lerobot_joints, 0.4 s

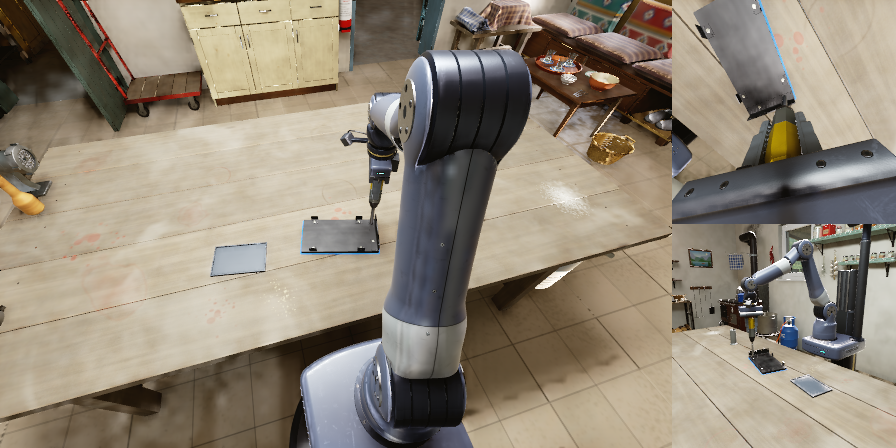R joints 13 32 82 0 65 96, 510 -103 158, 0 1 -100, 95 -33 -1, 31. Torso joints 430. Base. Camera 14 134 689, 60 -16 -78, -25 -97 0
{"j1.pos": 13.2, "j2.pos": 32.3, "j3.pos": 82.4, "j4.pos": 0.5, "j5.pos": 65.5, "j6.pos": 95.6, "grip.pos": 29, "t1.pos": 429.7, "forward.pos": 0.0, "left.pos": 0.0, "turn_left.pos": 0.0}

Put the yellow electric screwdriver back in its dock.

{"j1.pos": 13.3, "j2.pos": 31.4, "j3.pos": 81.9, "j4.pos": 0.6, "j5.pos": 66.4, "j6.pos": 95.4, "grip.pos": 0, "t1.pos": 430.1, "forward.pos": 0.0, "left.pos": -0.1, "turn_left.pos": 0.0}
